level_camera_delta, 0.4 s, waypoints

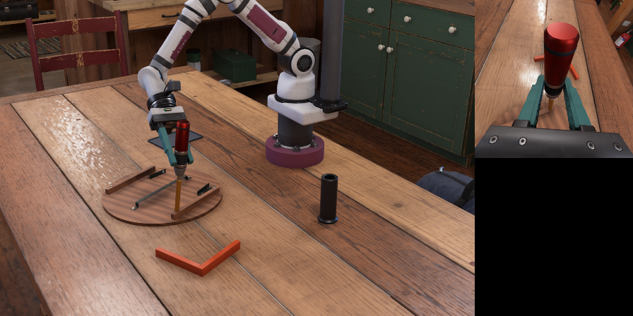R -140 587 1286, 32 58 -75, -88 -11 -46, 30. Camera 1509, -1 41 91, 100 2 0

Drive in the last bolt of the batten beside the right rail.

R529506501500500524470
